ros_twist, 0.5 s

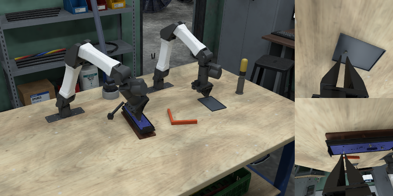R 412 -61 83, 0 55 -84, -100 -2 -2, 6. L 346 435 37, -1 0 -100, 100 1 -1, 15. Camera 1457 -687 853, -74 48 -48, 54 84 0

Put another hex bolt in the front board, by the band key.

right_twist: {linear: {x: -0.005, y: -0.002, z: -0.011}, angular: {x: 0.01, y: 0.04, z: -0.01}}
right_gripper: {position: 0.000}
left_twist: {linear: {x: 0.000, y: 0.000, z: 0.000}, angular: {x: 0.00, y: 0.00, z: 0.00}}
left_gripper: {position: 0.015}
